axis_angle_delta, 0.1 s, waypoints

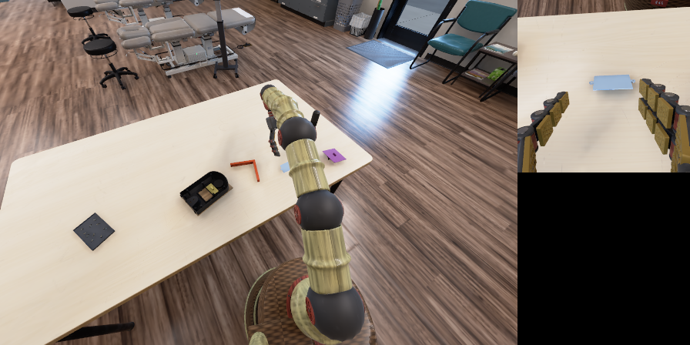R 688 -40 83, -60 -24 -76, -37 93 -1, 92. Base. Camera 54 182 793, 58 -8 -81, -13 -99 0

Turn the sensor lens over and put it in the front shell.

position: -2.0 0.3 -2.2; rotation: 0.25 -0.97 0.00 0.9; gripper: 8.3
base: 0.0 0.0 0.0
